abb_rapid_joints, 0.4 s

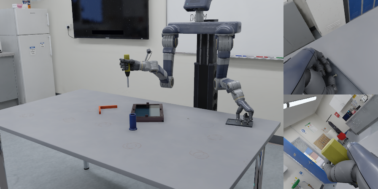R joints -10 16 -1 101 105 49 -35, 604 -257 346, 100 1 4, 1 -99 15, 0, tips 36 63 103, 20 35 71, 6 34 71, -9 29 68, -21 28 67. L joints 26 -11 11 106 -13 -57 55, 355 446 10, 33 -6 -94, -15 -99 1, 2, tips 17 -35 106, 19 -60 107, 6 -43 74, -10 -40 66, -22 -39 59. Torso joints 586. Base. Camera 1998 937 602, -78 -58 -24, -59 81 -2
T_ROB_R: MoveAbsJ [-10.0,15.9,-1.1,101.2,105.2,49.1,-35.3], vmax, fine, tool0;
T_ROB_R: g_MoveTo 0.0;
T_ROB_R: Set_thumb [35.8,62.9,103.1];
T_ROB_R: Set_index [19.6,35.4,71.1];
T_ROB_R: Set_middle [5.7,34.0,71.2];
T_ROB_R: Set_ring [-8.7,29.1,68.0];
T_ROB_R: Set_little [-20.6,28.1,66.7];
T_ROB_L: MoveAbsJ [26.0,-10.9,10.9,105.8,-13.4,-57.2,55.5], vmax, fine, tool0;
T_ROB_L: g_MoveTo 1.8;
T_ROB_L: Set_thumb [17.4,-34.8,106.0];
T_ROB_L: Set_index [18.6,-59.7,107.5];
T_ROB_L: Set_middle [6.2,-43.5,73.9];
T_ROB_L: Set_ring [-9.8,-40.1,65.7];
T_ROB_L: Set_little [-21.5,-38.8,59.3];
Set_torso [585.7];
Set_base [0.0,0.0,0.0];

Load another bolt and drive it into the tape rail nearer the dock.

T_ROB_R: MoveAbsJ [-10.1,16.1,-1.1,101.4,105.9,49.4,-36.3], vmax, fine, tool0;
T_ROB_R: Set_thumb [34.8,74.0,96.1];
T_ROB_R: Set_index [21.4,44.4,53.1];
T_ROB_R: Set_middle [5.8,43.9,55.2];
T_ROB_R: Set_ring [-10.7,42.0,51.0];
T_ROB_R: Set_little [-22.6,40.2,43.8];
T_ROB_L: MoveAbsJ [26.0,-10.5,11.8,103.7,-10.8,-55.0,52.0], vmax, fine, tool0;
T_ROB_L: g_MoveTo 2.1;
T_ROB_L: Set_thumb [17.5,-34.9,105.9];
T_ROB_L: Set_index [18.5,-59.6,107.4];
T_ROB_L: Set_middle [6.1,-43.5,74.1];
T_ROB_L: Set_ring [-9.8,-40.2,65.8];
T_ROB_L: Set_little [-21.4,-38.8,59.3];
